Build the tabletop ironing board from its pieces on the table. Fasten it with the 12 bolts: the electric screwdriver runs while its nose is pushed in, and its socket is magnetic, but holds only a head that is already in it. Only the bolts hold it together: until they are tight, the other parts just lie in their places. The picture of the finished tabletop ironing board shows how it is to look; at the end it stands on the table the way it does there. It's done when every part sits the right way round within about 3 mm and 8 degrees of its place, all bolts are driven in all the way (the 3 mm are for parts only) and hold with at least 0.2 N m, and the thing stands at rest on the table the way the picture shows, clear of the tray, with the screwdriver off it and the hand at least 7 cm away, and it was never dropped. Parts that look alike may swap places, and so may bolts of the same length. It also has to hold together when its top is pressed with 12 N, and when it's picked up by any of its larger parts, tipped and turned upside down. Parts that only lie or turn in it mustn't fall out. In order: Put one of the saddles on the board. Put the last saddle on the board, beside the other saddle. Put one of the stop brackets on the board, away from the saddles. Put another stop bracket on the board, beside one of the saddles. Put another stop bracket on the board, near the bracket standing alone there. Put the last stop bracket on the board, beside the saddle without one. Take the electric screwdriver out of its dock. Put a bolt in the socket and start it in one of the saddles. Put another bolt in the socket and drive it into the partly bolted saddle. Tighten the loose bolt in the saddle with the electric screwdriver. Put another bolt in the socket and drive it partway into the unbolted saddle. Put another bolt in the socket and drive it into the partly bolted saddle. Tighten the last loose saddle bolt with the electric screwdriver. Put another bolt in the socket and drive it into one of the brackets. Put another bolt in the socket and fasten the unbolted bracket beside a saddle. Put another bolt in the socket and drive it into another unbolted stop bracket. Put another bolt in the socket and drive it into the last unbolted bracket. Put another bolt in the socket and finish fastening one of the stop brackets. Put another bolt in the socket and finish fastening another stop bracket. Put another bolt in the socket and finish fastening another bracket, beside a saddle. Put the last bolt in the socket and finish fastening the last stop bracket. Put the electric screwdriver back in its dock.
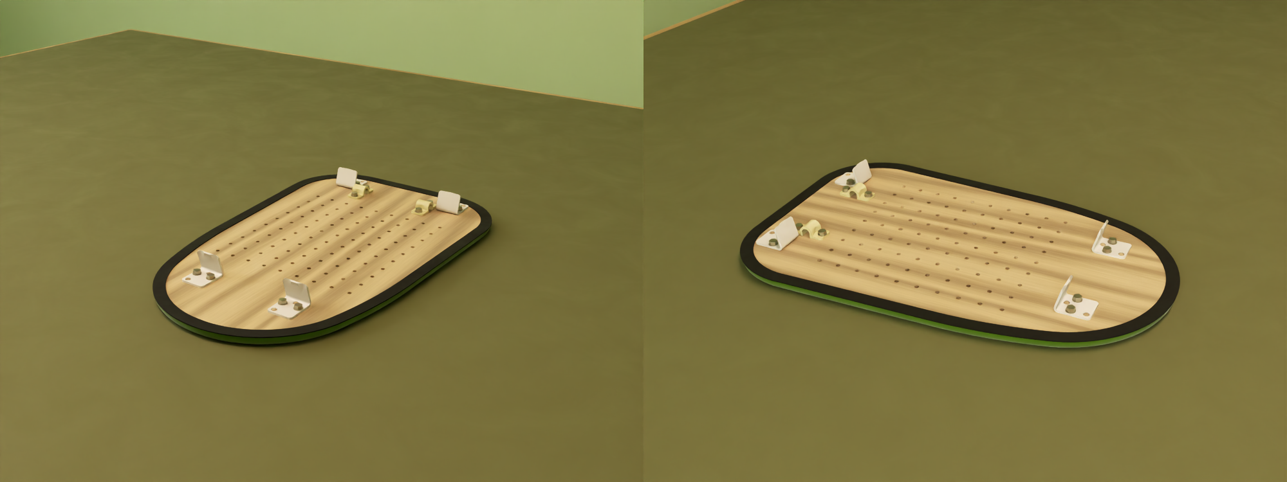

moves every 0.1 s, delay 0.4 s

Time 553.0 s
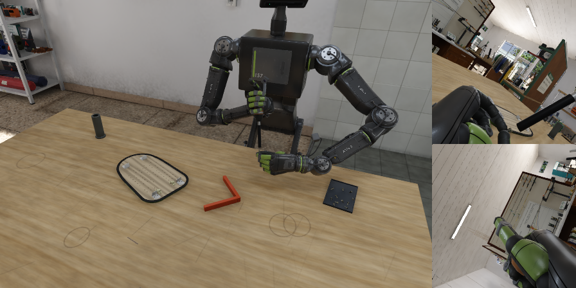C532 R544601482534452419406480472000t566595580i521542578m505536572r489537574l470551577e492661560 L538655473425513565565529570000t518460606i519447607m507456566r490458560l478459553e652630488

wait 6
R499500501
R498501500500501500500
R498503499e497499498
R499503499
hold
hold
hold
hold
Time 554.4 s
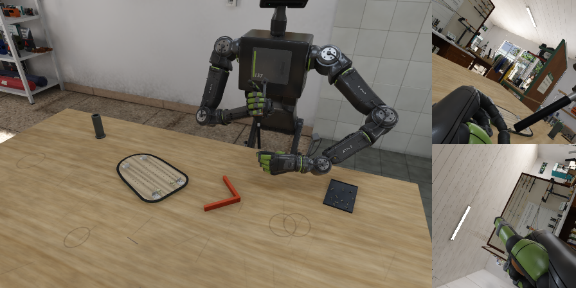C532 R544603481533452419406480473000t566595580i521542578m505536572r489537574l470551577e492661559 L538655473425513565565529570000t518460606i519447607m507456566r490458560l478459553e652630488

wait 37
R499499500
hold
hold
hold
hold
hold
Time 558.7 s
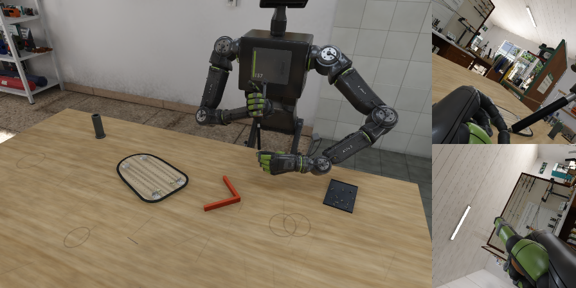C532 R544603481533452419406480473000t566595580i521542578m505536572r489537574l470551577e492661559 L538655473425513565565529570000t518460606i519447607m507456566r490458560l478459553e652630488

hold
R500498501
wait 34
R499500501
R499502500
R499502500
hold
hold
hold
hold
